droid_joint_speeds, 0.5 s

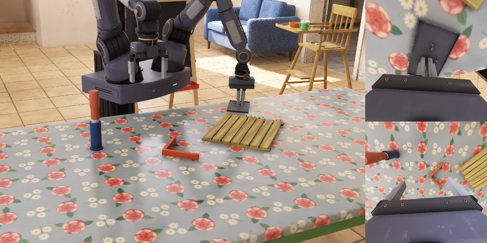R joints 16 15 2 93 -21 69 13, 433 -372 1022, 0 0 -100, 34 94 0, 110. L joints -24 54 -43 112 33 25 97, 422 238 778, 0 0 -100, -75 -67 0, 6. Torso joints 508. Base. Camera 1514 -1470 1446, -60 72 -36, 76 65 2

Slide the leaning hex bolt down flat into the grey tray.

[0.00, 0.00, 0.00, 0.00, 0.00, 0.00, 0.00, 0.00, 0.00, 0.02, 0.00, -0.01, 0.00, 0.00, 0.01, 0.81, 0.000, 0.000, 0.000, 0.000]
